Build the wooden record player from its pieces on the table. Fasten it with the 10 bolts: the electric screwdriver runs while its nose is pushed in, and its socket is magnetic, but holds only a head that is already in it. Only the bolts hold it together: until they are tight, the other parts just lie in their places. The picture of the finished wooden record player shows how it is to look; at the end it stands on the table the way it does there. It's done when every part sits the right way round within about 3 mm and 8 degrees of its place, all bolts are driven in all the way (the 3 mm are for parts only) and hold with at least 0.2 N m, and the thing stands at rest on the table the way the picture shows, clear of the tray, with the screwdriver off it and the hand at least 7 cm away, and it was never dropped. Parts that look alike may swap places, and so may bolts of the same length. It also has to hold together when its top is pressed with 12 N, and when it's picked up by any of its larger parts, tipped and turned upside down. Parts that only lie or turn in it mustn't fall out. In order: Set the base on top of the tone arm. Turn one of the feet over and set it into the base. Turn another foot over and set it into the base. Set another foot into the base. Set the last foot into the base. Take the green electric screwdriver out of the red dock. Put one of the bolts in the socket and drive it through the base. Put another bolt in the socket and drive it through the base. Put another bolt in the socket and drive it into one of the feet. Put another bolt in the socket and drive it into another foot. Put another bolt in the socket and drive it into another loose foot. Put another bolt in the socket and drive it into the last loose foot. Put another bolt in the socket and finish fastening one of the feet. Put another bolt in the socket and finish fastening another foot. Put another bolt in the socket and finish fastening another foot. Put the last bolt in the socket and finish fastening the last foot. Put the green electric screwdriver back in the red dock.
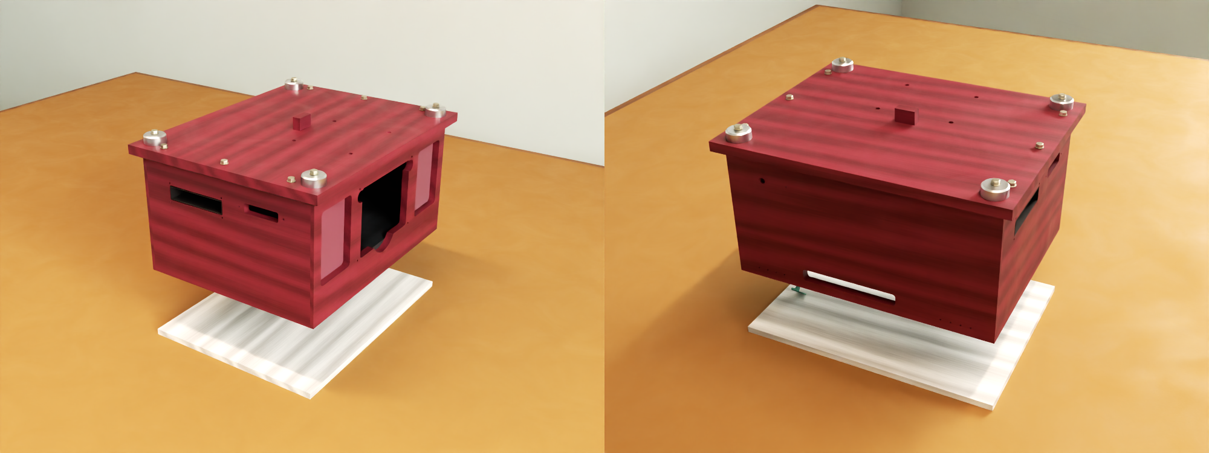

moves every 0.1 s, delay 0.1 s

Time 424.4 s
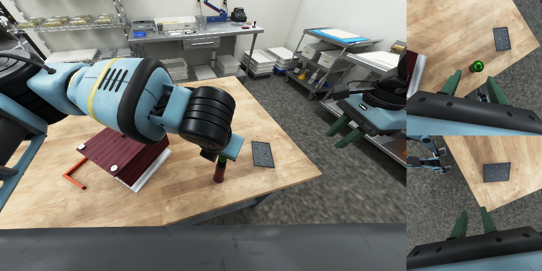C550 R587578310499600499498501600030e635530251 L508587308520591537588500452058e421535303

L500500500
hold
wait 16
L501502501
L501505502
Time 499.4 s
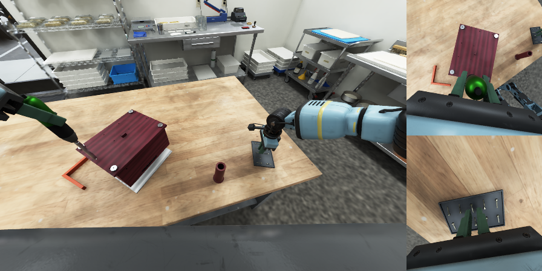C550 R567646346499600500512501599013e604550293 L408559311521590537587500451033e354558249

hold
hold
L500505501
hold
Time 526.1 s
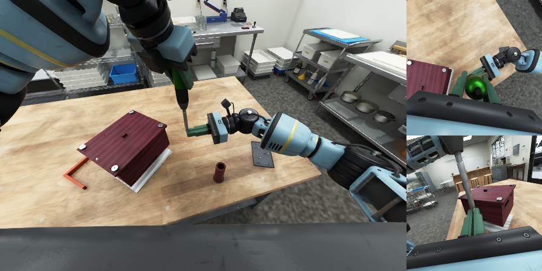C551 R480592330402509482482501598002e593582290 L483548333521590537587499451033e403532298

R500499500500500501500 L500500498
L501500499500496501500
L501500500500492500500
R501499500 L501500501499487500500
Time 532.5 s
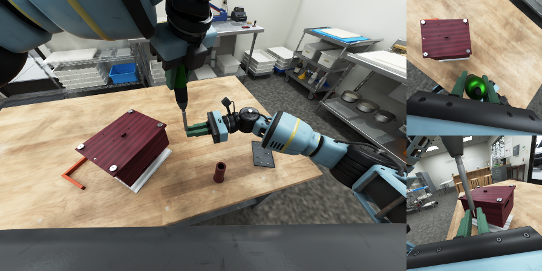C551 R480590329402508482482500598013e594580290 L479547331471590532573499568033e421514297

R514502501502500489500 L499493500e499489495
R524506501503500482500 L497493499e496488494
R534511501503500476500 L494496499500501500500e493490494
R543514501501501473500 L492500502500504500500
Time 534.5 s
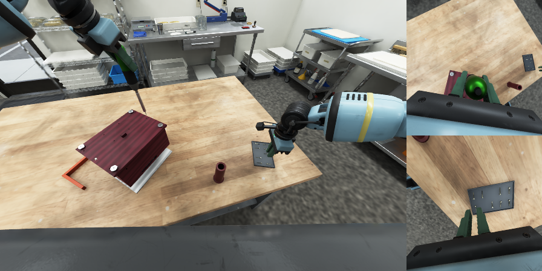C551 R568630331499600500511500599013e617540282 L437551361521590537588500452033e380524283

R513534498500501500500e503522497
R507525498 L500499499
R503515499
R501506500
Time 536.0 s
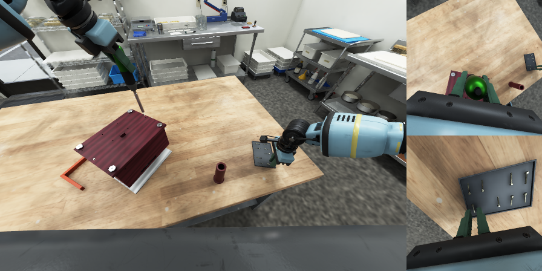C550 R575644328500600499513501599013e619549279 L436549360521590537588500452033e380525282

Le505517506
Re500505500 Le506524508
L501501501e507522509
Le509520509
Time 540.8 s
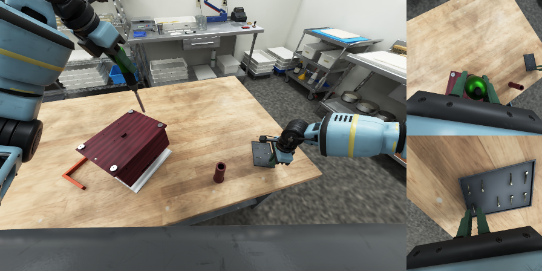C551 R575646330500600500513500599013e618550281 L437552362521590538588500452033e394556295

hold
hold
hold
hold
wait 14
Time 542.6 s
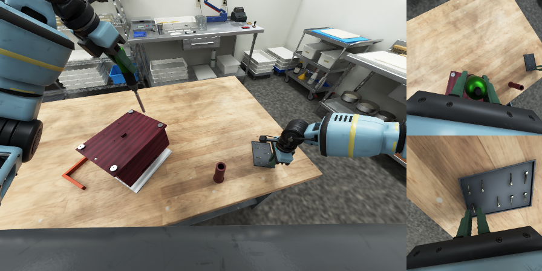C551 R575646330500600500513500599013e618550281 L437552362521590538588500452033e394556295

hold
hold
hold
hold
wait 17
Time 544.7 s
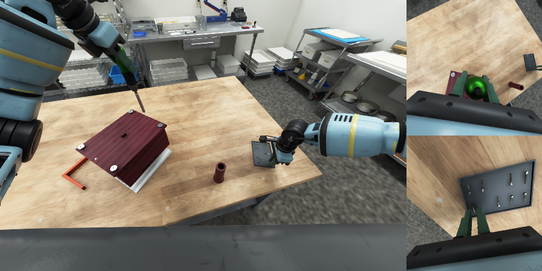C551 R575646330500600500513500599013e618550281 L437552362521590538588500452033e394556295

hold
hold
hold
hold
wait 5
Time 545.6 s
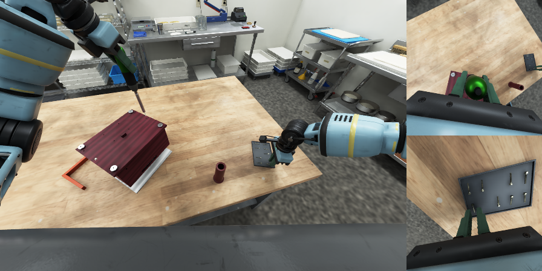C551 R575646330500600500513500599013e618550281 L437552362521590538588500452033e394556295

hold
hold
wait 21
L499501499
L499503497
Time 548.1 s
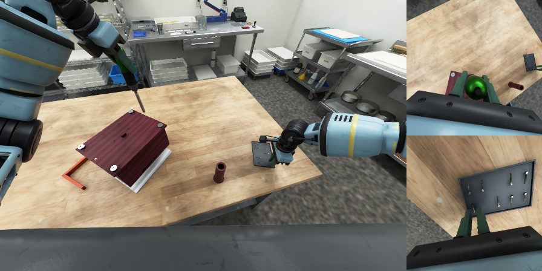C551 R575646330500600500513500599013e618550281 L437552362521590538588500452033e394556295

L499504497
L499504497
L499503498
L500502498
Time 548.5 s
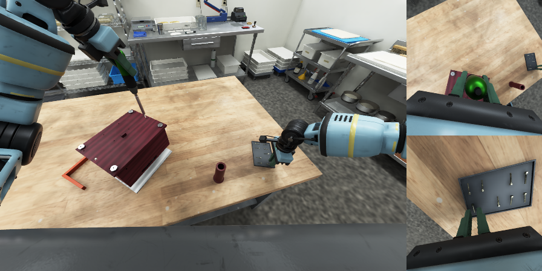C551 R575646330500600500513500599013e618550281 L436554360521590538588500452033e393557294

L501501499
L502501499
L502501501
L502500502
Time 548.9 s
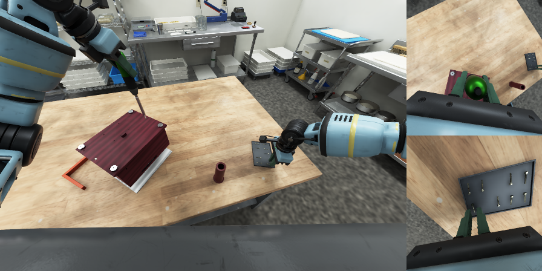C550 R575646330500600500513500599013e618550281 L436554360521590538588500452033e393558294

L501500503
L499500502
L498500501
L497499500
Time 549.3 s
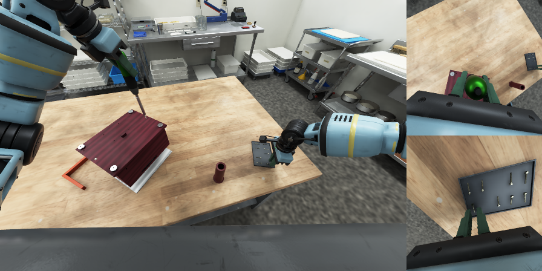C551 R575646330500600500513501599013e618550281 L436554361521590537588500452033e393557294

hold
L499499498
hold
L501499498
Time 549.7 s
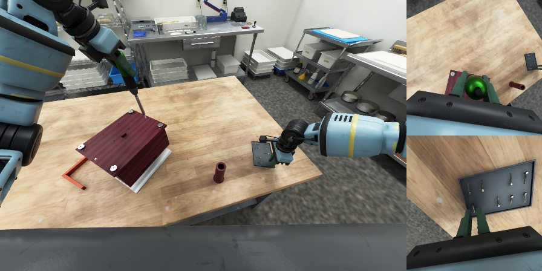C551 R575646330500600500513501599013e618550281 L436554361521590538588500452033e393558294

hold
L502499499
L501500500
L501499501
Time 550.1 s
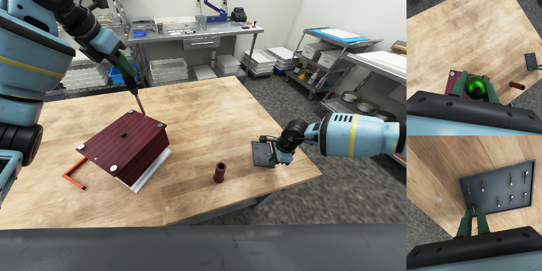C551 R575646330500600500513500599013e618550281 L436554360521590538588500452033e393558294

L500499501
L499499501
hold
L499500500
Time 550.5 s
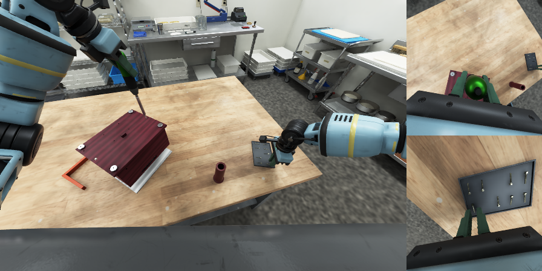C551 R575646330500600500513500599013e618550281 L436555361521590537588500452033e393558294

L499501499
L499501499
L500501499
L500502499
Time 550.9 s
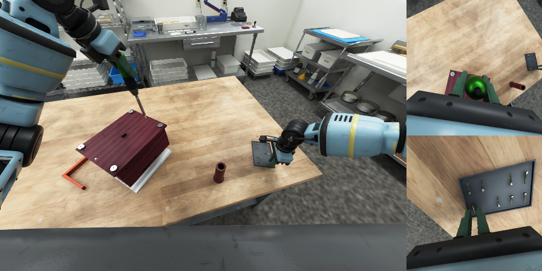C551 R575646330500600500513500599013e618550281 L436555361521590538588500452033e393558293

L501502499
L501502499
L501501499
L500501500
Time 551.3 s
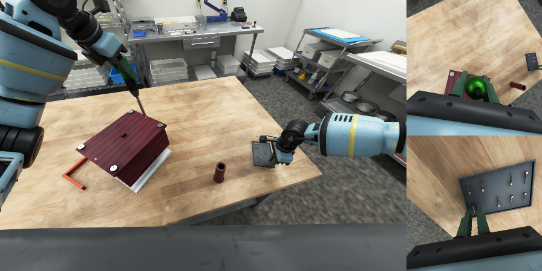C551 R575646330500600500513500599013e618550281 L436556361521590538588500452033e392559293

L500501500
L500502499
L500501499
L500501499
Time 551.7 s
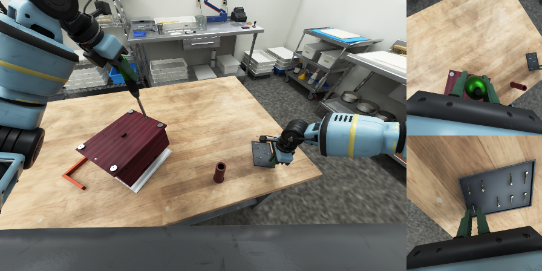C551 R575646330500600500513500599013e618550281 L436558361521590538588500452033e392560293

L500501500
hold
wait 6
Le517515505
hold
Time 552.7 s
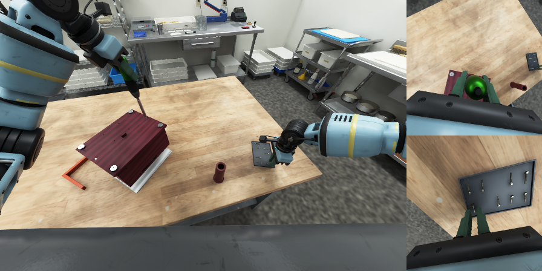C550 R575646330500600500513500599013e618550281 L436558361521590538588500452033e392560293

hold
hold
hold
hold
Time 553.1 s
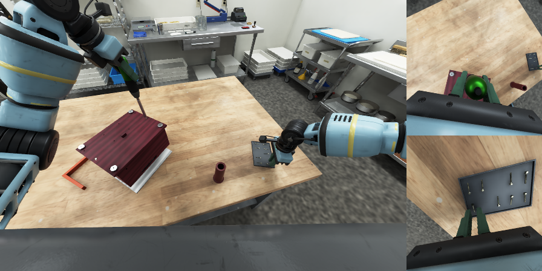C550 R575647330500600500513500599013e618550281 L436558361521590538588500452033e396564294

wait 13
L500500500
L500499500
hold
L499498501
hold
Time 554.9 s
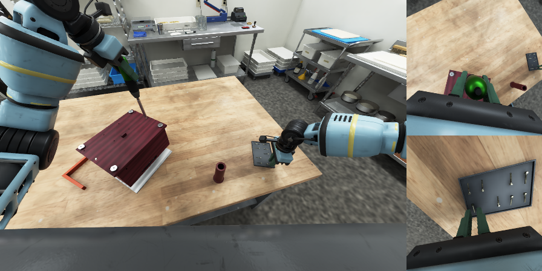C551 R575647330500600500513500599013e618550281 L436558361521590538588500452033e396564294

L498499500
L498499500
L498499501
L499500501
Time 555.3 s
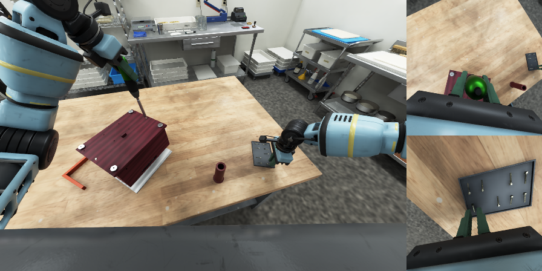C551 R575646330500600500513500599013e618550281 L436558361522590537587499452033e396564294

hold
L499501500
L499501500
L500501499
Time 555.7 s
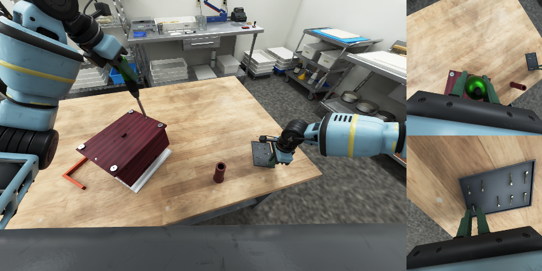C551 R575646330500600500513500599013e618550281 L436558361522590537588499452033e396564294

hold
L501502499
L501501499
hold
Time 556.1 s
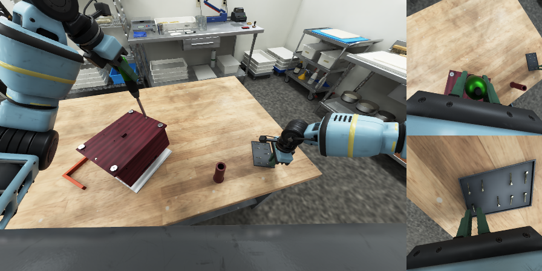C550 R575647330500600500513500599013e618550281 L436558361521590538588500452033e396564294

L501501500
hold
hold
hold
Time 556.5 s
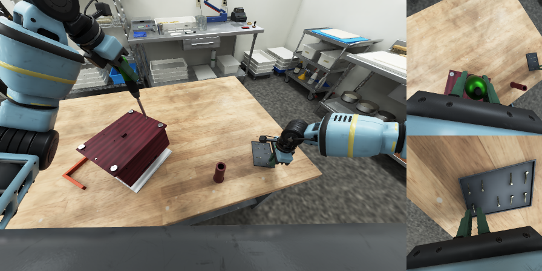C550 R575647330500600500513500599013e618550281 L436558361521590538588500452033e396564294

hold
Le504503501
hold
hold
hold
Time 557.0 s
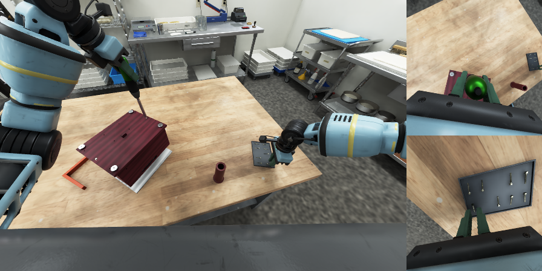C550 R575647330500600500513500599013e618550281 L436558361521590538588500452033e397565295

hold
hold
hold
hold
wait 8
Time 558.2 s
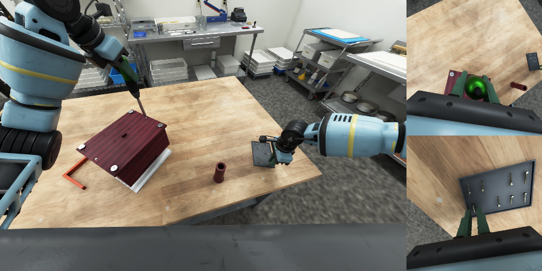C550 R575647330500600500513500599013e618550281 L436558361521590538588500452033e397565295

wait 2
L501503500
L501504500
L500504500
L500504500
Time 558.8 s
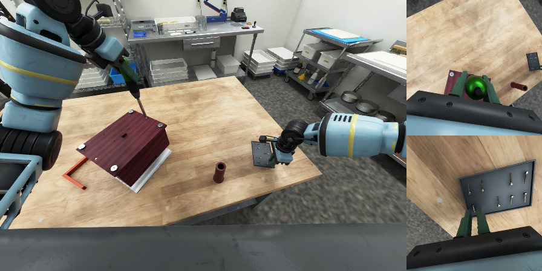C550 R575647330500600500513500599013e618550281 L436558361520590538588501452033e397565295

L500505500
hold
L501505500
L501505500
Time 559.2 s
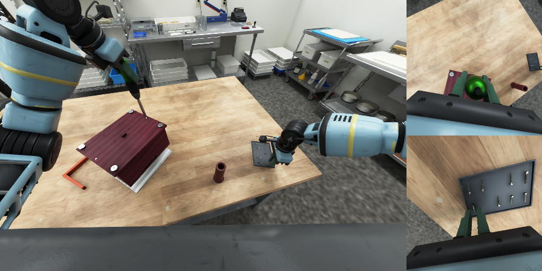C550 R575647330500600500513500599013e618550281 L436559361520590539588501452033e397566295

hold
L500505501
L500506501
hold
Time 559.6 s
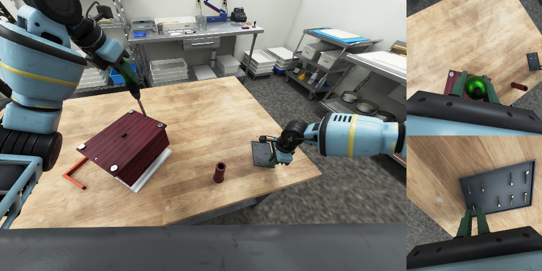C550 R575647330500600500513500599013e618550281 L436559361521590538588500452033e397566295

hold
hold
L500506500
hold
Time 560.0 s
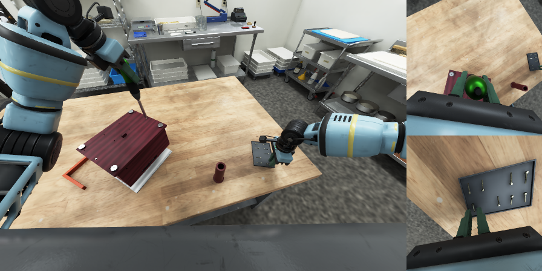C550 R575647330500600500513500599013e618550281 L436559361521590538588500452033e397566294

hold
L500505501
hold
hold
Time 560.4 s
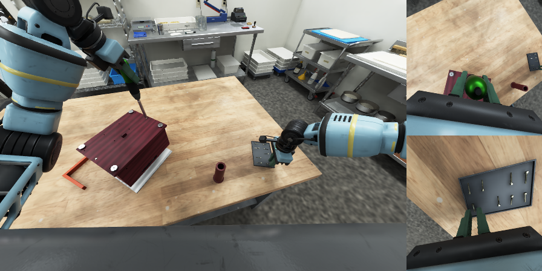C550 R575647330500600500513500599013e618550281 L436559361521590539588501452033e397566294

hold
hold
R500502501
R499505502
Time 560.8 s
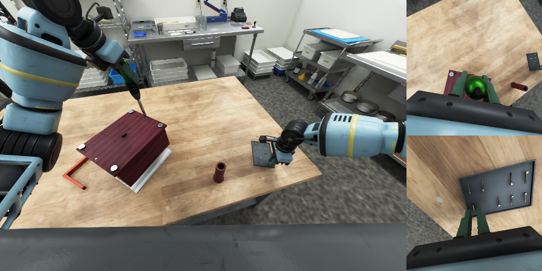C550 R575647330500600500513500599013e618550281 L436560361521590538588500452033e397566294

R499506502
R499505502
R499504501
R500503501
